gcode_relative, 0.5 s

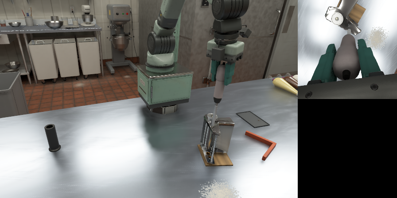R 481 -22 352, -6 13 -99, 94 35 -1, 35. Camera 975 -466 579, -84 32 -44, 35 94 1

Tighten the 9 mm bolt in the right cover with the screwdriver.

G91 G1 X0.6 Y0.5 Z-3.5 A0.0 B0.0 C0.0 S25.5
